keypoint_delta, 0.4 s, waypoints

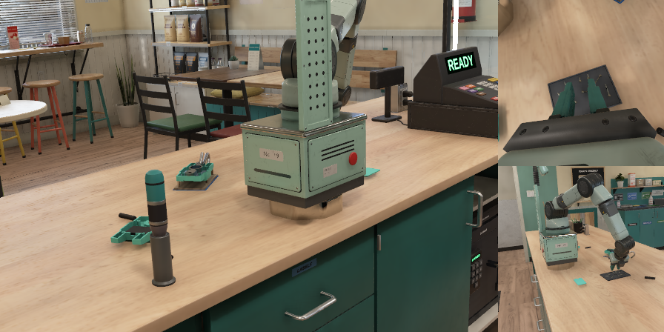R 159 499 2030, -51 75 -41, -66 -4 75, 27. Camera 552, -1 26 97, 100 5 0

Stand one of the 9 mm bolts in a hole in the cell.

R500530493463453475467456479
